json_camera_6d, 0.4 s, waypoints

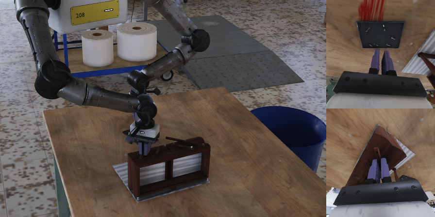R -67 149 1839, -2 89 46, -95 -17 27, 7. L -109 34 2228, -2 88 47, 43 43 -79, 10. Base. Camera 1174, 2 -89 -46
{"right": {"position": [-0.067, 0.149, 1.839], "rotation": [-0.320, 0.430, -0.844, -0.947, -0.166, 0.275], "gripper": 0.007}, "left": {"position": [-0.109, 0.034, 2.228], "rotation": [0.901, -0.184, 0.393, 0.433, 0.431, -0.792], "gripper": 0.010}, "base": [0.000, 0.000, 0.000]}

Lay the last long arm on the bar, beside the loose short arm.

{"right": {"position": [-0.067, 0.162, 1.846], "rotation": [-0.321, 0.429, -0.844, -0.947, -0.165, 0.276], "gripper": 0.000}, "left": {"position": [-0.109, 0.034, 2.228], "rotation": [0.901, -0.184, 0.393, 0.433, 0.430, -0.792], "gripper": 0.010}, "base": [0.000, 0.000, 0.000]}
